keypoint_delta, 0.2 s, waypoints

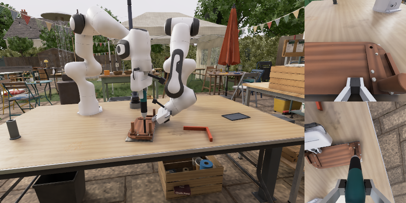R -47 153 725, 1 100 0, -26 0 -96, 31. L 0 346 916, -85 52 8, 10 1 99, 0. Camera 380, -1 25 97, 100 3 0

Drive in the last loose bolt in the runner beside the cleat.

R500500501498500491503500509 L499505502502502504501502495
